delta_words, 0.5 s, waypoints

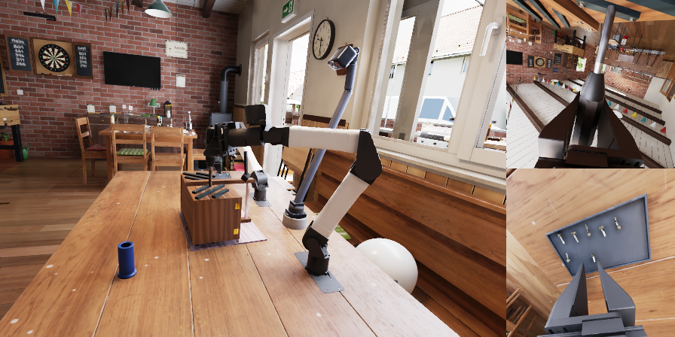R -184 454 1678, -3 99 11, 5 12 -99, 22. L -131 172 859, -91 17 38, -38 2 -92, 34. Camera 483, 2 24 97, 100 -7 0

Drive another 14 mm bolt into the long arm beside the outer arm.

R right 0 tipaway 0 L up 43 tipaway 3 tipleft 7 close 11
